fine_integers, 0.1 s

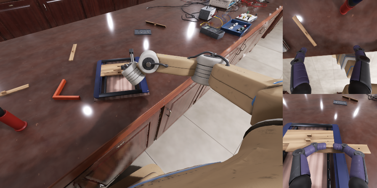R 611 -260 88, 79 -35 -50, -39 -92 4, 13, tips 0 -16 129, 0 14 130. L 413 372 222, 0 0 -100, 18 -98 0, 126, tips 0 75 146, 0 -74 147. Base. Head -28 50. Camera 99 -36 515, 56 -30 -77, -47 -88 0
61120,-26035,8767,24927,-4770,14291,1275,0,-1579,12947,0,1356,13010,41273,37191,22236,-31276,-2823,-73,12610,0,7455,14602,0,-7405,14655,0,0,0,-4878,8740

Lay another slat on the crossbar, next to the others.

62725,-21569,8031,25122,-4348,14400,0,0,-1144,12735,0,664,12715,41284,37224,22216,-31291,-2822,-60,12610,0,7455,14602,0,-7405,14655,-4,8,-1,-4871,8739
